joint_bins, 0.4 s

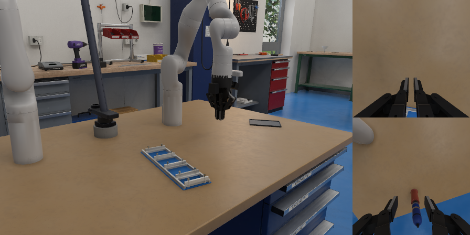R joints 79 -6 145 112 3 63 -47, 199 -620 255, 1 1 -100, 93 -37 0, 55. L joints -13 23 -30 119 17 42 62, 400 270 131, 0 0 -100, 100 0 0, 10. Camera 1093 -584 408, -71 65 -26, 67 74 1

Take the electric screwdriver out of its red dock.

124 97 133 94 147 138 153 164 128 128 128 128 128 128 128 30
